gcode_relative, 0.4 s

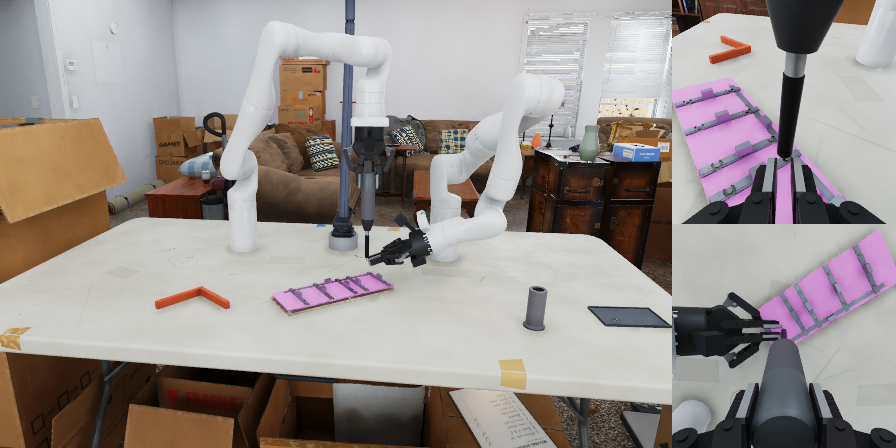R 333 105 302, 0 0 -100, 7 -100 0, 37. L 332 134 85, -2 -92 -40, -100 -1 8, 10. Camera 1583 190 542, -95 -13 -28, -13 99 0

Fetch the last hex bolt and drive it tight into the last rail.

T1 G91 G1 X0.0 Y0.0 Z1.4 A0.0 B0.0 C0.0 S0.0
T2 G91 G1 X7.7 Y61.3 Z13.0 A4.3 B-6.5 C-3.4 S10.0
